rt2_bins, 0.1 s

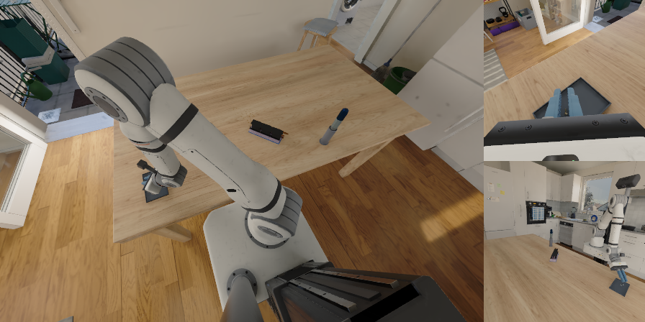R 399 407 820, 43 68 -60, 84 -54 0, 12. Base. Camera -13 127 1472, 48 -18 -86, -35 -94 0

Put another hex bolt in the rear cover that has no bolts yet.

0 126 126 124 129 127 128 228 128 128 128
